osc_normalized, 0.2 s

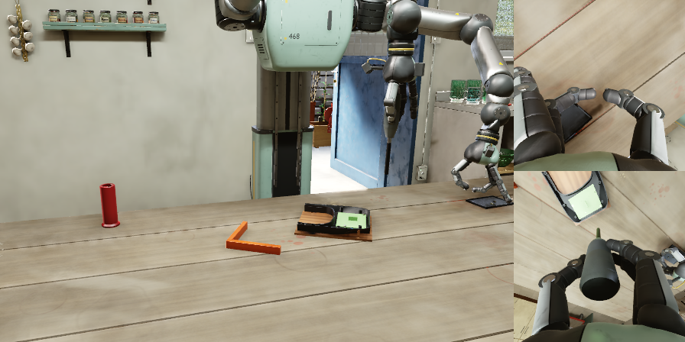R 533 68 1059, -1 0 -100, -63 78 0, 27, tips 0 -23 144, 23 18 146, 0 22 146, -23 78 145. L 477 376 820, 10 -32 -94, -62 -76 20, 9, tips 0 14 129, 23 -99 133, 0 -12 130, -23 -103 129. Base. Camera 1482 -562 1211, -93 27 -26, 28 96 0

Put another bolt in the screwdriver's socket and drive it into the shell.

[0.062, 0.026, 0.006, 0.013, -0.002, -0.282, 0.82, 0.000, 0.000, 0.000, 0.000, 0.000, 0.000, 0.000, 0.000, 0.000, 0.000, 0.000, 0.000, -0.055, 0.221, -0.007, 0.097, 0.018, 0.194, 0.87, 0.000, 0.000, 0.000, 0.000, 0.000, 0.000, 0.000, 0.000, 0.000, 0.000, 0.000, 0.000, 0.000, 0.000, 0.000]
